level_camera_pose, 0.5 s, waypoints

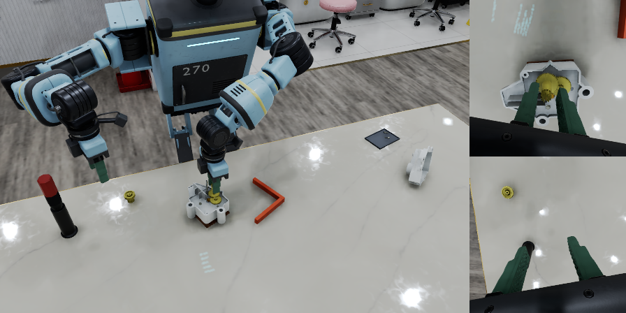R -342 644 668, 0 100 0, 62 0 -79, 54. L -62 809 775, -2 100 1, 40 2 -91, 25. Camera 910, 0 67 75, 100 0 0
R414661417500600500562500421054 L485702444498600501540502409025

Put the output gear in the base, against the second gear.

L485692444498600501541502409025
